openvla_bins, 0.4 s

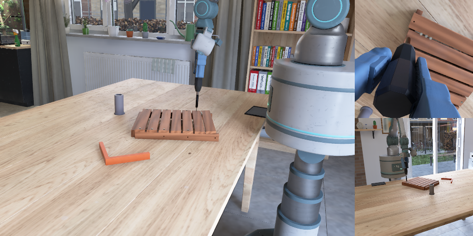R 89 -177 1198, -8 95 31, 11 32 -94, 29. Base. Camera 405, 3 -95 -32

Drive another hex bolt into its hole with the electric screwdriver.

128 127 128 128 128 128 0 128 128 128
